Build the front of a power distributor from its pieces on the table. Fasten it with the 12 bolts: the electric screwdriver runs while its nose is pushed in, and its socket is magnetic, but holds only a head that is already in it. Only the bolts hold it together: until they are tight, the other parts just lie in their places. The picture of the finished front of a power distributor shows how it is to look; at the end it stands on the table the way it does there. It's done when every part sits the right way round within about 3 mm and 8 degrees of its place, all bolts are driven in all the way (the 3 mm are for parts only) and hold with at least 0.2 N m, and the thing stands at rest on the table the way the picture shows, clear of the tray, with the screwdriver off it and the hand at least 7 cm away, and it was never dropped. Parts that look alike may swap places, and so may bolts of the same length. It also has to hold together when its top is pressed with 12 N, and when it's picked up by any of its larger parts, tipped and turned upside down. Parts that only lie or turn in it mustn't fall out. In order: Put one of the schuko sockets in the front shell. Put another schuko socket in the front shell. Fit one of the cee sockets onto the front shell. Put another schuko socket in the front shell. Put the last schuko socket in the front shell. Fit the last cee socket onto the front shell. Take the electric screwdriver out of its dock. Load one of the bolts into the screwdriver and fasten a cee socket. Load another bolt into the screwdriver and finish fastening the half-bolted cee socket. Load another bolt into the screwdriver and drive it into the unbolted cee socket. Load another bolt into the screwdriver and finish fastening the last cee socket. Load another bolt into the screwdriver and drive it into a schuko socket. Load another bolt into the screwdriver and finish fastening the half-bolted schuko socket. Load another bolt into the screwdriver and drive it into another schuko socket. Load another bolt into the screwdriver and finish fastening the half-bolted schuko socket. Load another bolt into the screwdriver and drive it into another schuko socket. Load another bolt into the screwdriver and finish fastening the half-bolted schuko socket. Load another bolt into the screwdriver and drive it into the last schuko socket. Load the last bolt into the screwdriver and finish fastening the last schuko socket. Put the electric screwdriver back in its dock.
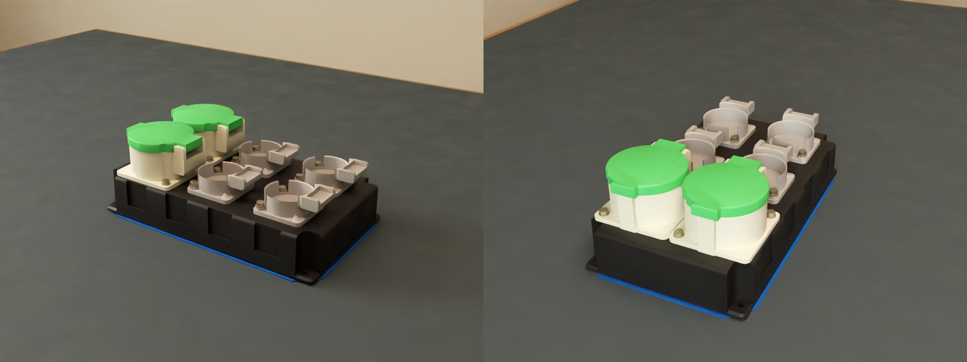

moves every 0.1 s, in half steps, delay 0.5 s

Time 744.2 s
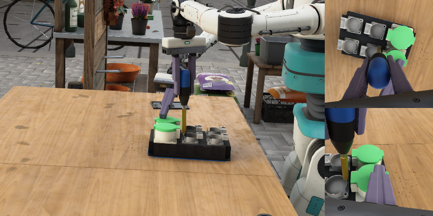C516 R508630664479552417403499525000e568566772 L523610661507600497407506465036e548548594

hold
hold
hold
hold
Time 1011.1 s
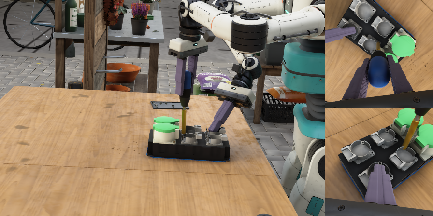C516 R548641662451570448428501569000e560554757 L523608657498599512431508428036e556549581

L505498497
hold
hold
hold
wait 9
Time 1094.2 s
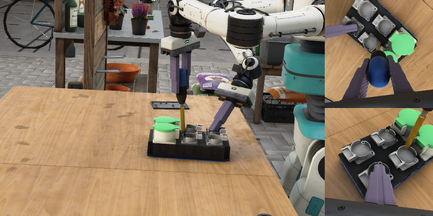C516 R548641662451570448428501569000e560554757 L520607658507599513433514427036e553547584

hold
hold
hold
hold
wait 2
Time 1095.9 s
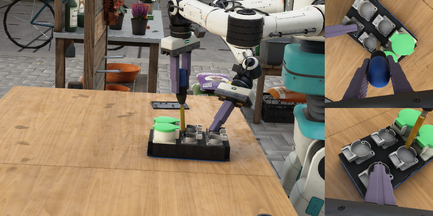C516 R548641662451570448428501569000e560554757 L520607658507599513433514427036e553547584

hold
hold
hold
hold
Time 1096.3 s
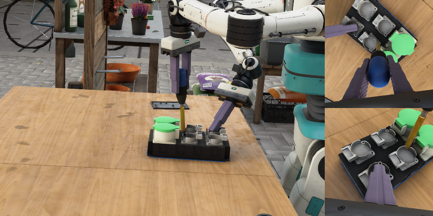C516 R548641662451570448428501569000e560554757 L520607658507599513433514427036e553547584

hold
hold
hold
hold
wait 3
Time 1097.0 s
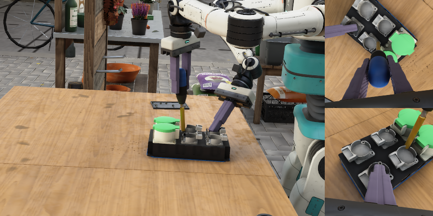C516 R548641662451570448428501569000e560554757 L520607658507599513433514427036e553547584

hold
hold
hold
hold
hold
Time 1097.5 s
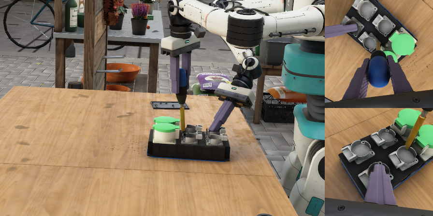C516 R548641662451570448428501569000e560554757 L520607658507599513433514427036e553547584

hold
hold
hold
R506534508
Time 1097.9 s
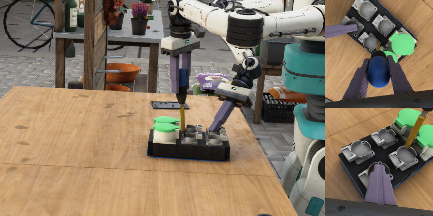C516 R548641662451570448428501569000e560554757 L520607658507599513433514427036e553547584

R506530508
R506522508
R506510508
R506496508
R504480504
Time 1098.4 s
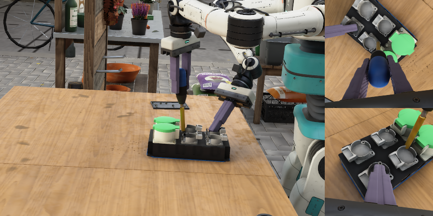C516 R548641662451570448428501569000e560554757 L520607658507599513433514427036e553547584

R503466501
R500466500
R500474500
R500482500
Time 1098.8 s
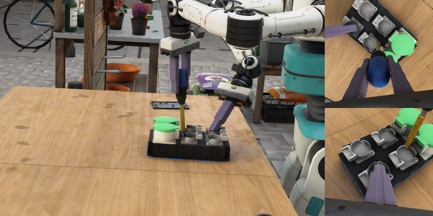C516 R549641663452572449428501569000e560553757 L520607658507599514433515428036e553547584

R500490500
hold
hold
hold
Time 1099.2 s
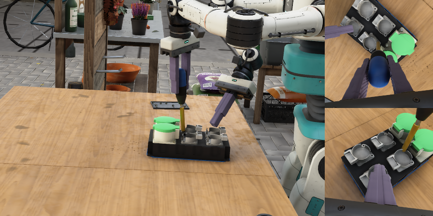C516 R549634663453573450428501569000e559547757 L520607658507599514433515428036e553547584

hold
hold
hold
hold
hold
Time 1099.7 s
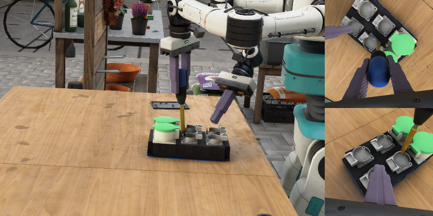C516 R549632663453573450428501569000e559545758 L520607658507599514433515428036e553547584

hold
R500500500
R493498499
R480496501499500503500
R465494502499498503500
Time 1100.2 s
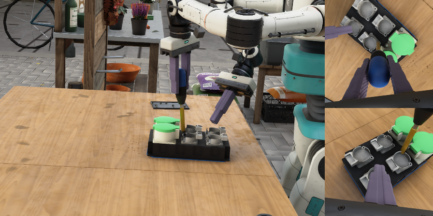C516 R549632663453573450428501569000e559545758 L520607658507599514433515427036e553547584

R449494501497496504500
R439492499497494504500
R439494499497494504500
R449500501497496504500
R462508501496498502500
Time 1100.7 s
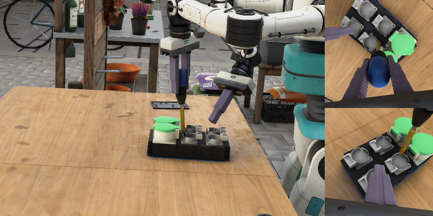C516 R547632663453573450428501569000e559544758 L520607658507599514433515427036e553547584

R479510502
R491510500
hold
hold
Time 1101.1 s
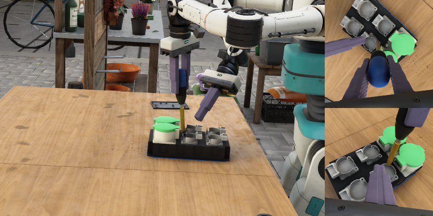C516 R535630663453571447425500567000e559541760 L520607658507599514433515428036e553547584

hold
hold
hold
hold
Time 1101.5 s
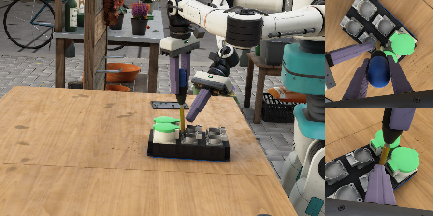C516 R529632663453569446425501566000e559542761 L520607658507599514433515428036e553547584

hold
hold
hold
hold
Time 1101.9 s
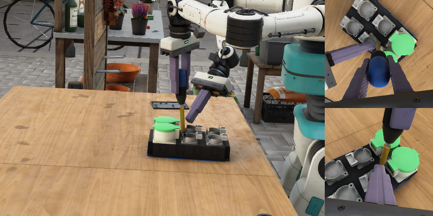C516 R529633663453569446425500566000e559542761 L520607658507599514433515427036e553547584

hold
hold
hold
hold
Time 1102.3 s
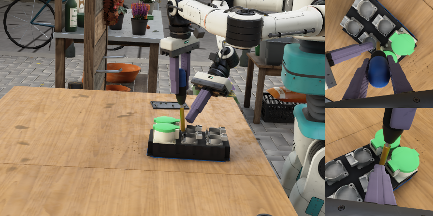C516 R529633663453569446425501566000e559542761 L520607658507599514433515427036e553547584

hold
hold
hold
hold
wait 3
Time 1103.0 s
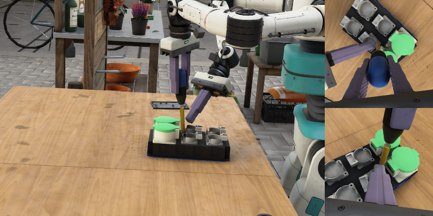C516 R529633663453569446425501566000e559542761 L520607658507599514433515427036e553547584

hold
hold
hold
hold
hold
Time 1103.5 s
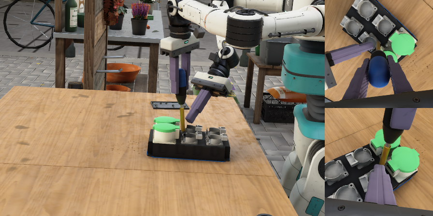C516 R529633663453569446425501566000e559542761 L520607658507599514433515427036e553547584

hold
hold
hold
hold
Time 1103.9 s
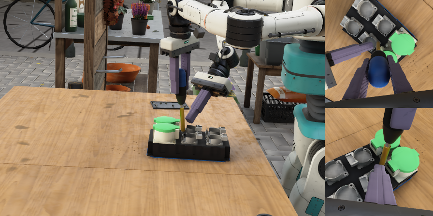C516 R529633663453569446425501566000e559542761 L520607658507599514433515427036e553547584

hold
hold
hold
hold
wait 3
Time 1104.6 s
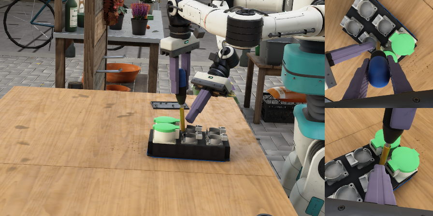C516 R529633663453569446425501566000e559542761 L520607658507599514433515427036e553547584

hold
hold
hold
hold
hold
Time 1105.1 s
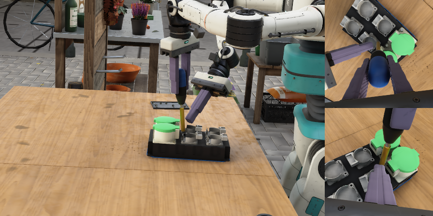C516 R529633663453569446425501566000e559542761 L520607658507599514433515427036e553547584

hold
hold
hold
hold
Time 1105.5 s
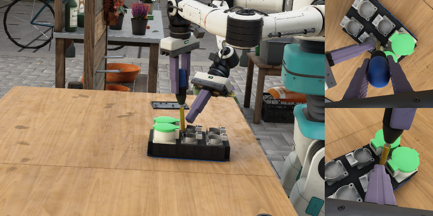C516 R529633663453569446425501566000e559542761 L520607658507599514433515427036e553547584

hold
hold
hold
hold
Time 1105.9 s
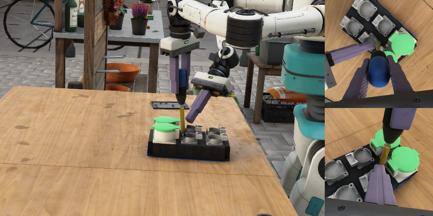C516 R529633663453569446425501566000e559542761 L520607658507599514433515427036e553547584

hold
hold
hold
hold
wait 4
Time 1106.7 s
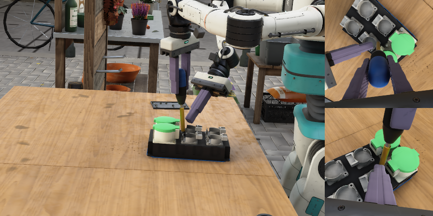C516 R529633663453569446425501566000e559542761 L520607658507599514433515427036e553547584

hold
hold
hold
hold
R501504502
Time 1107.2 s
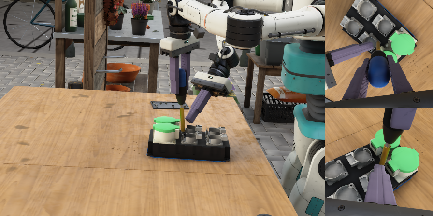C516 R529633663453569446425501566000e559542761 L520607658507599514433515427036e553547584

R501512502
R501520502
R501526502
R500522500
R500518500
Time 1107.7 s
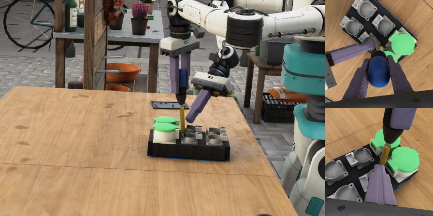C516 R529633663453569446425501566000e559542761 L520607658507599514433515427036e553547584

R500512500
R500510500
hold
hold
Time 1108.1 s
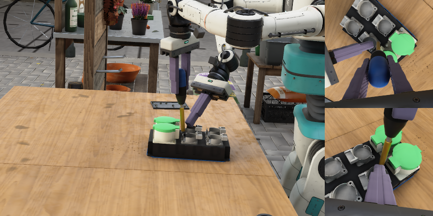C516 R529637663453569446425500566000e560546761 L520607658507599514433515427036e553547584

R501502502
hold
hold
hold
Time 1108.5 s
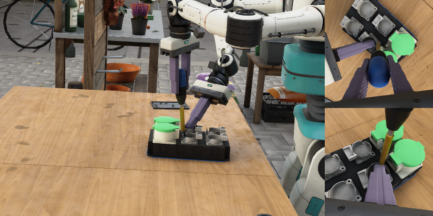C516 R529640663453569445425500566000e560549761 L520607658507599513433515427036e553547584

hold
hold
R500502500
R500508500
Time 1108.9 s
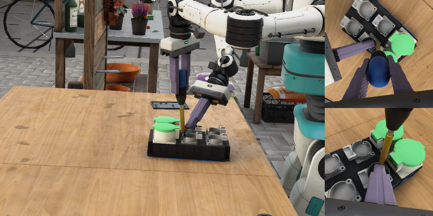C516 R529640663453569445425500566000e560549761 L520607658507599513433515427036e553547584

R500512500
R500514500
R503512501
R504516503 L504498503
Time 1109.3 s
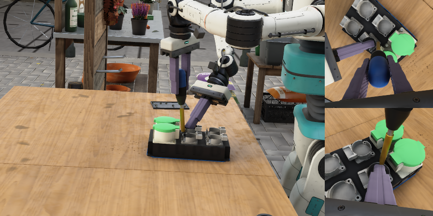C516 R529640663453569445425501566000e560549761 L520607658507599513433514427036e553547584

hold
R502518504
R502520504
hold
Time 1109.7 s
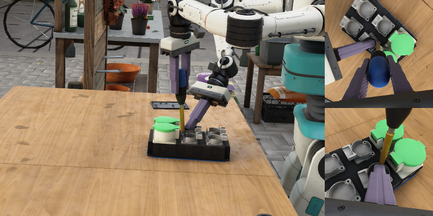C516 R529641663452569445425500566000e560550761 L520607658507599513433514427036e553547584

R504520504503500496500
hold
hold
hold
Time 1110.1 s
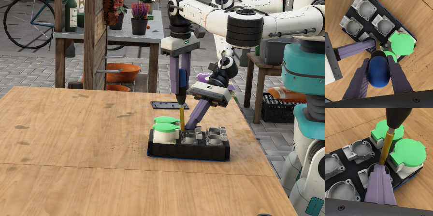C516 R529641663452568445425500566000e560551761 L520607658506599513433514427036e553547584

hold
hold
hold
hold
hold
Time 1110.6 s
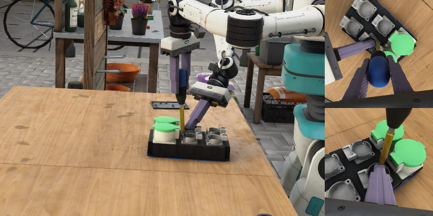C516 R529641663452568444424500566000e560551761 L520607658506599513433514427036e553547584

hold
hold
hold
hold
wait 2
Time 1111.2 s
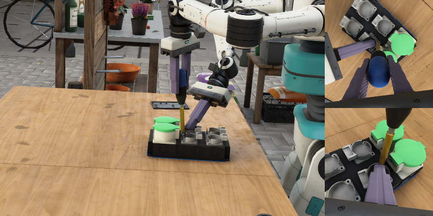C516 R529641663452568444425500566000e560551761 L520607658506599513433514427036e553547584

hold
hold
hold
hold
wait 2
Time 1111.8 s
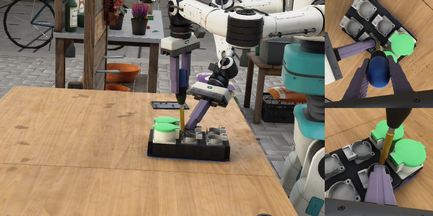C516 R529641663452568444425500566000e560551761 L520607658506599513433514427036e553547584

hold
hold
hold
hold
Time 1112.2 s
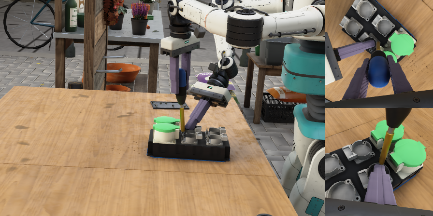C516 R529641663452568444425500566000e560551761 L520607658507599513433514427036e553547584

hold
hold
hold
hold
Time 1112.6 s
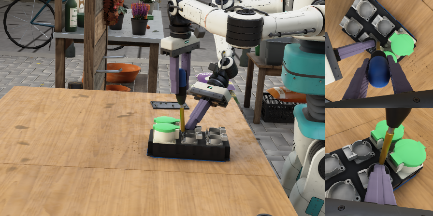C516 R529641663452568444425500566000e560551761 L520607658507599513433514427036e553547584

hold
hold
hold
L504498503
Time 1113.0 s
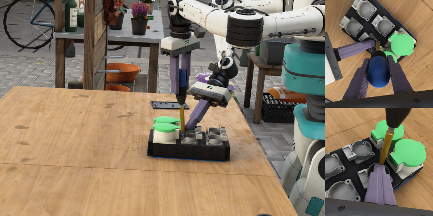C516 R529641663452568444425500566000e560551761 L520607658506599513433514427036e553547584

L504496503
L502494504502500495500
L502492504
L504492503
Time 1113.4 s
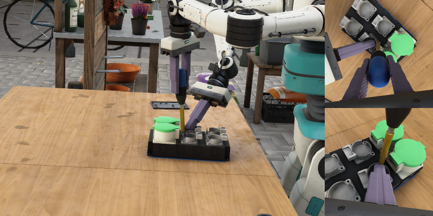C516 R529641663452568444425500566000e560551761 L520607658506599513433514427036e553547584

hold
hold
hold
hold
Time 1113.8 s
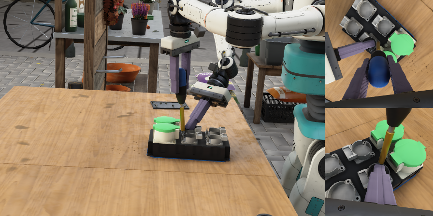C516 R529641663452568444425500566000e560551761 L520606658507599512433513427036e553547585

hold
hold
hold
hold
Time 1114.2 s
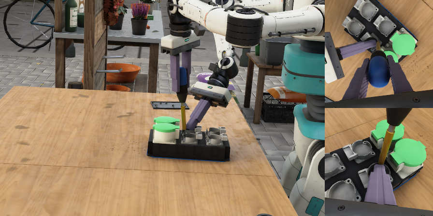C516 R529641663452568444424500566000e560551761 L520606658508599513433515427036e553546585

hold
hold
hold
hold
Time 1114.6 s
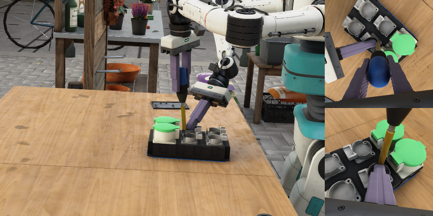C516 R529641663452568444424500566000e560551761 L520606658508599513433515427036e553546585

hold
hold
hold
hold
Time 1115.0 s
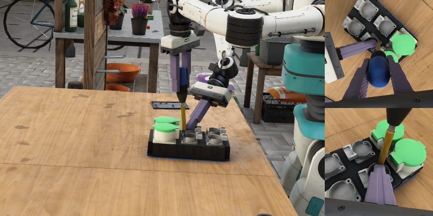C516 R529641663452568444424500566000e560551761 L520606658508599513433515427036e553546585

hold
hold
hold
hold
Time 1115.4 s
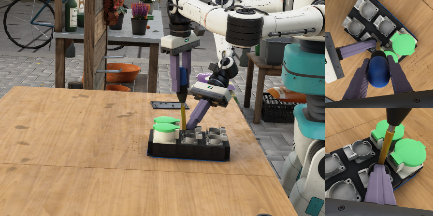C516 R529641663452568444424500565000e560551761 L520606658508599513433515427036e553546585

L498500501500502500500
hold
L499500498498500501500
hold
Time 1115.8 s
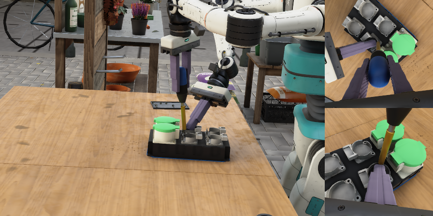C516 R529641663452568444424500565000e560551761 L520606658508599513433515427036e553546585

L497498499
hold
hold
hold
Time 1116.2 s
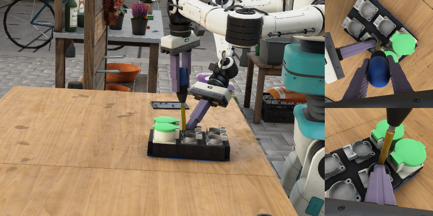C516 R529641663452568444424500566000e560551761 L520606658508599513432515428036e553546585

hold
hold
hold
hold
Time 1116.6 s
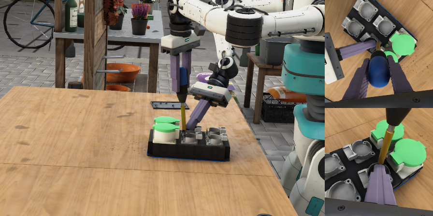C516 R529641663452568444424500566000e560551761 L520606658507599512432514428036e553546585

hold
hold
hold
hold
hold
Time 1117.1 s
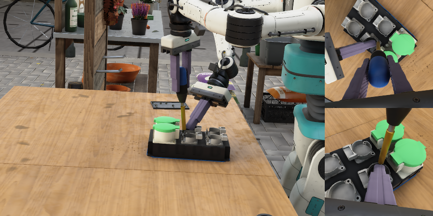C516 R529641663452568444424500566000e560551761 L520606658507599512432514428036e553546585

hold
L500494500
L500492500
L497490499
